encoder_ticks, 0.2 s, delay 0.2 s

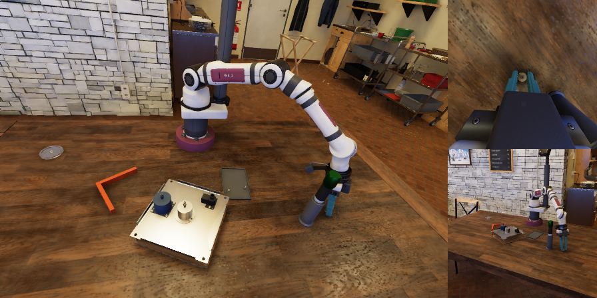R joints -45 66 59 -13 47 -12, 420 423 774, 18 18 -97, 71 -71 0, 20. Camera 755 -66 1329, -75 20 -62, 17 98 11
1534,2801,2714,1903,2583,1913,20

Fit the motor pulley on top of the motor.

1534,2788,2718,1900,2594,1909,0
